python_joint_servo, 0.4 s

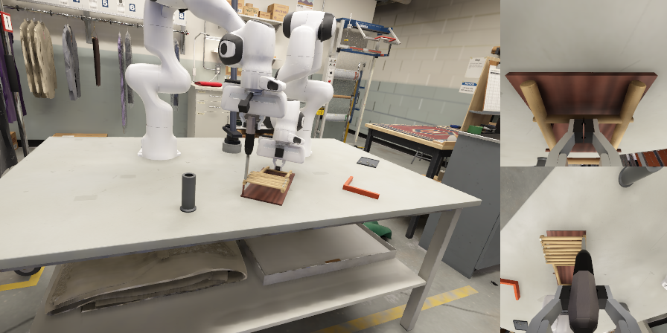R joints -6 2 34 129 -1 49 -114, 520 -114 248, -2 1 -100, -61 -79 1, 28. L joints 45 20 -2 161 2 -15 4, 355 92 36, 19 -15 -97, 61 79 0, 2. Camera 1292 -425 406, -87 36 -33, 35 93 10
right.servo_j([-0.099, 0.043, 0.590, 2.254, -0.016, 0.863, -1.992])
right.gripper.move(0.028)
left.servo_j([0.794, 0.356, -0.039, 2.802, 0.030, -0.259, 0.076])
left.gripper.move(0.002)

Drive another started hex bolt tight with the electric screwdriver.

right.servo_j([-0.100, 0.054, 0.589, 2.259, -0.023, 0.852, -1.988])
right.gripper.move(0.000)
left.servo_j([0.779, 0.378, -0.030, 2.793, 0.021, -0.268, 0.079])
left.gripper.move(0.006)
